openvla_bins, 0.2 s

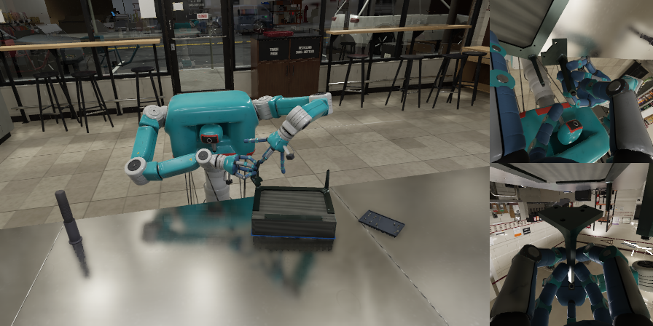R 41 24 1262, 96 19 -22, 25 -93 26, 14, tips 0 -14 121, 14 0 120, 0 13 120, -13 0 120. L 72 -18 1230, -56 65 52, -29 44 -85, 34, tips 0 23 123, 93 0 111, 0 -23 123, -95 0 109. Base. Camera 793, -3 -89 -45

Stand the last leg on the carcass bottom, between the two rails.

128 128 128 128 128 128 0 128 128 128 128 128 128 128 128 128 128 128 128 123 137 135 130 125 133 68 128 128 128 128 128 128 128 128 128 128 128 128 128 128 128
